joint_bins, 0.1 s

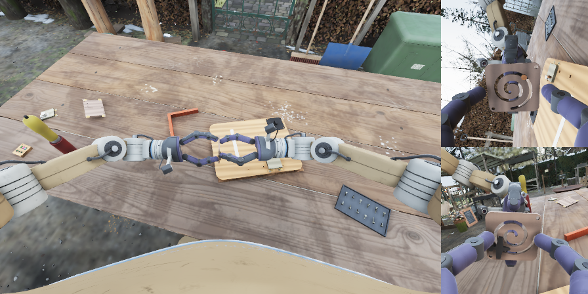R joints 44 29 -77 71 -17 48 142, 388 -11 141, 0 100 1, 97 0 -26, 45, tips 0 -31 146, 0 30 146. L joints 41 30 -70 70 -27 48 46, 385 21 138, 0 -100 0, -27 0 -96, 63, tips 0 39 146, 0 -41 147. Torso joints 513. Base. Head 0 57. Camera 91 0 609, 54 0 -84, 0 -100 0

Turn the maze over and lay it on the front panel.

128 128 128 128 128 129 128 61 128 128 128 128 128 128 128 132 128 128 127 132 127 125 128 128 128 128 128 128 128 128 128 128 128 128
